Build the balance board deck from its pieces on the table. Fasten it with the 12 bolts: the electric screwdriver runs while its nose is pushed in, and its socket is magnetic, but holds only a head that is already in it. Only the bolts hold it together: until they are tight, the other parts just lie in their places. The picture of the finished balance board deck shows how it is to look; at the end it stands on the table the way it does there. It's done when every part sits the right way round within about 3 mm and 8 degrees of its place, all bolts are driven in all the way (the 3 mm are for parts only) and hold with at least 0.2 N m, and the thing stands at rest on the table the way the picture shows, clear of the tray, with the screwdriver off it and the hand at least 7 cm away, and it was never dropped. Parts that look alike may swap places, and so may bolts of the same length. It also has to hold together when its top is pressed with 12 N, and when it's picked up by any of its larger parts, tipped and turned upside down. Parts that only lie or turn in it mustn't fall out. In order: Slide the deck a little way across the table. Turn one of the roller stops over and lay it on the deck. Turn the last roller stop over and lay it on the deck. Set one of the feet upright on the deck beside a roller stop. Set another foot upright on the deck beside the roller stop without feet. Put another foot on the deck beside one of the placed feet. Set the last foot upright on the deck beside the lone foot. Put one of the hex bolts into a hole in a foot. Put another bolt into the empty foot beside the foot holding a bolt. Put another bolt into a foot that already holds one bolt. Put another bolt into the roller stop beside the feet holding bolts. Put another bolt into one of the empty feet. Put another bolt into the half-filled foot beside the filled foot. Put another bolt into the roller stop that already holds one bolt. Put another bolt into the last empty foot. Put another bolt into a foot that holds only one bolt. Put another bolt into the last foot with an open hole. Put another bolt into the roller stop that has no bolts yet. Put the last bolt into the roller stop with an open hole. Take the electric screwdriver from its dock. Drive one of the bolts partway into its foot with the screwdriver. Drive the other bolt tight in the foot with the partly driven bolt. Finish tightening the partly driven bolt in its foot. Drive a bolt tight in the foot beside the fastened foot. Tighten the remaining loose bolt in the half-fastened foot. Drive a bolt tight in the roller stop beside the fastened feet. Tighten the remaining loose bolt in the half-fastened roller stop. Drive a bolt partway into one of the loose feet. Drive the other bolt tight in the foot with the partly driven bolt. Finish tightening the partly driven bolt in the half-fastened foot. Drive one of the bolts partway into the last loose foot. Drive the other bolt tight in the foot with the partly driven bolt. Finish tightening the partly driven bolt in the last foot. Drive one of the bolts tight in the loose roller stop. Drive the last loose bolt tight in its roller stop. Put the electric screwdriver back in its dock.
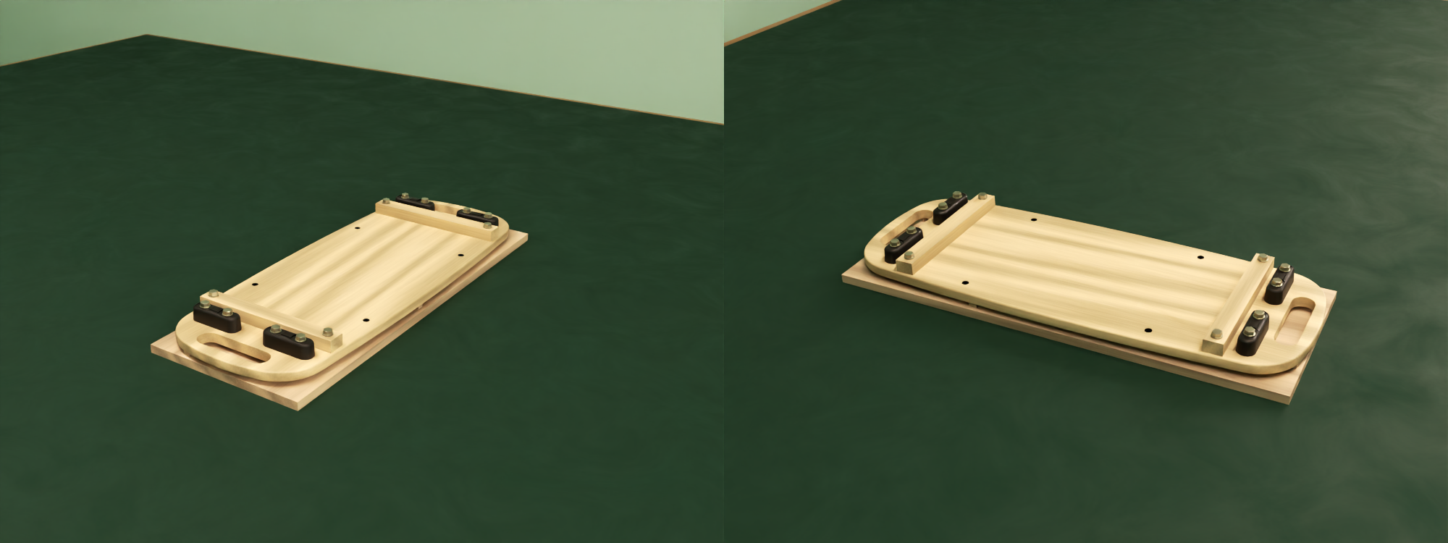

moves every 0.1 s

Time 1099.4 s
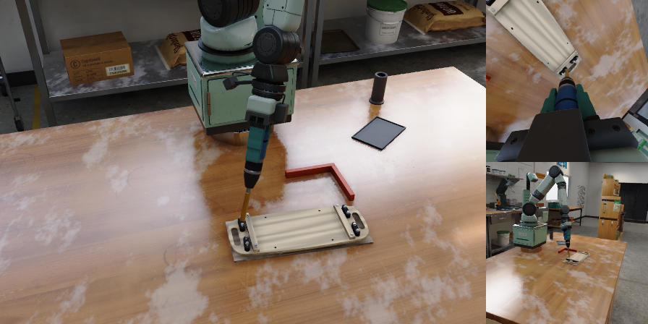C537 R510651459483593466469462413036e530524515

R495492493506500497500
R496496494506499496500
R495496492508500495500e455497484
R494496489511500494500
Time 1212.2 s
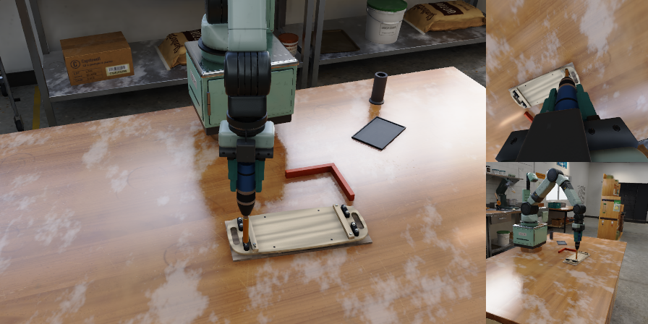C537 R505648431500600498400500505036e503532492

R501503505
hold
hold
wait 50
R500500500
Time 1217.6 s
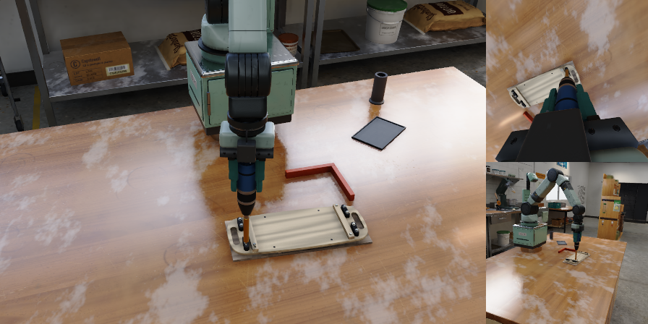C537 R505649432500600498400500505036e503532492

hold
R500500501
R500500500
R500501500
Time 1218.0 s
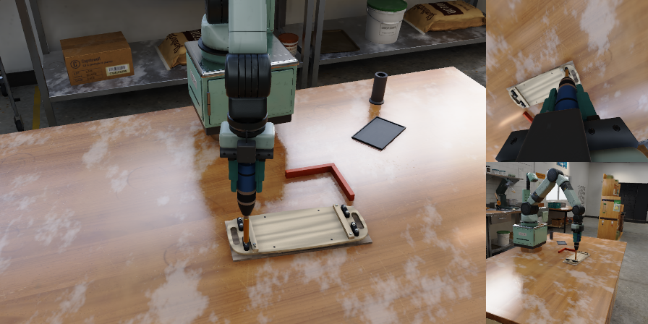C537 R505649433500600498400500505036e503532492

hold
R500500500
R500500500
R500501500
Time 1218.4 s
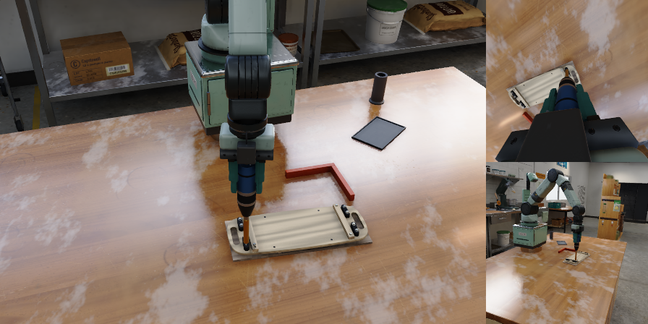C537 R505650433500600498400500505036e503533492

hold
hold
R500501500
hold
